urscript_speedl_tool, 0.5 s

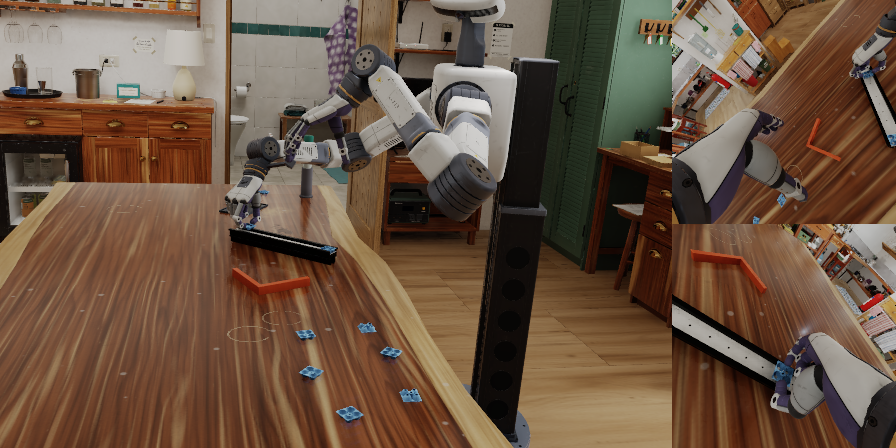R -208 530 1762, 7 100 -5, -49 -1 -87, 13, tips 17 27 106, 18 67 107, 6 44 65, -10 42 58, -22 41 52. L -23 269 1439, 0 100 0, 100 0 -9, 96, tips 15 12 123, 21 -106 124, 4 -106 125, -13 -107 122, -28 -104 102. Base. Camera 574, 1 28 96, 100 -5 0

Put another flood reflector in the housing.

speedl(in_tool([0.001, -0.005, 0.011, 0.01, 0.04, 0.00]), a=5) # right
rq_move(255) # right
set_thumb([0.000, 0.000, 0.000]) # right
set_index([0.000, 0.000, 0.000]) # right
set_middle([0.000, 0.000, 0.000]) # right
set_ring([0.000, 0.000, 0.000]) # right
set_little([0.000, 0.000, 0.000]) # right
speedl(in_tool([0.000, 0.000, 0.000, 0.00, 0.00, 0.00]), a=5) # left
rq_move(0) # left
set_thumb([0.000, 0.000, 0.000]) # left
set_index([0.000, 0.000, 0.000]) # left
set_middle([0.000, 0.000, 0.000]) # left
set_ring([0.000, 0.000, 0.000]) # left
set_little([0.000, 0.000, 0.000]) # left
set_base([0.000, 0.000, 0.000])
